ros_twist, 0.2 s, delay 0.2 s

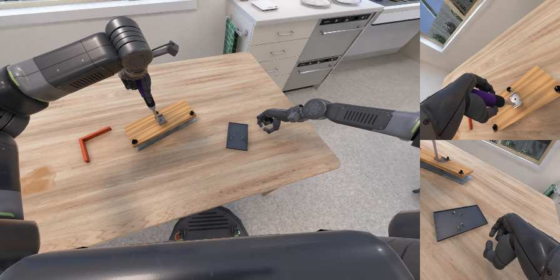R 482 -270 34, -13 28 -95, 87 49 2, 2, tips 17 35 106, 18 59 107, 6 43 74, -10 40 66, -22 39 60. L 525 196 211, -9 7 -99, -86 -51 4, 23, tips 15 -27 124, 24 -65 125, 7 -64 125, -10 -43 56, -22 -42 51. Base. Head -3 53. Camera 108 -5 558, 53 -3 -85, -6 -100 0

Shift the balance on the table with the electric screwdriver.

right_twist: {linear: {x: 0.000, y: 0.000, z: 0.000}, angular: {x: 0.00, y: 0.00, z: 0.00}}
right_gripper: {position: 0.001}
right_thumb: {thumb_x: 0.000, thumb_y: 0.000, thumb_z: 0.000}
right_index: {index_x: 0.000, index_y: 0.000, index_z: 0.000}
right_middle: {middle_x: 0.000, middle_y: 0.000, middle_z: 0.000}
right_ring: {ring_x: 0.000, ring_y: 0.000, ring_z: 0.000}
right_little: {little_x: 0.000, little_y: 0.000, little_z: 0.000}
left_twist: {linear: {x: 0.000, y: 0.000, z: 0.000}, angular: {x: 0.00, y: 0.00, z: 0.00}}
left_gripper: {position: 0.008}
left_thumb: {thumb_x: 0.000, thumb_y: 0.000, thumb_z: 0.000}
left_index: {index_x: 0.000, index_y: 0.000, index_z: 0.000}
left_middle: {middle_x: 0.000, middle_y: 0.000, middle_z: 0.000}
left_ring: {ring_x: 0.000, ring_y: 0.000, ring_z: 0.000}
left_little: {little_x: 0.000, little_y: 0.000, little_z: 0.000}
cmd_vel: {linear: {x: 0.000, y: 0.000}, angular: {z: 0.00}}
head: {pan: 0.00, tilt: 0.00}
